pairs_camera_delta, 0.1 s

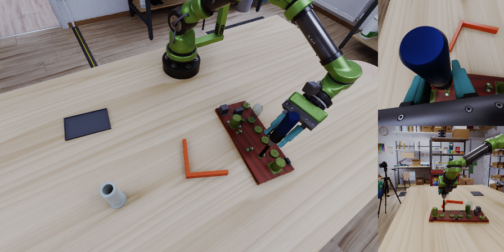R 237 31 532, -65 72 25, -60 -68 41, 36. Camera 588, 7 -56 -83

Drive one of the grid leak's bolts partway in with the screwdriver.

position x=+0 y=+1 z=+2 rotation rx=+0.0 ry=+0.0 rz=+0.0 grip=-36
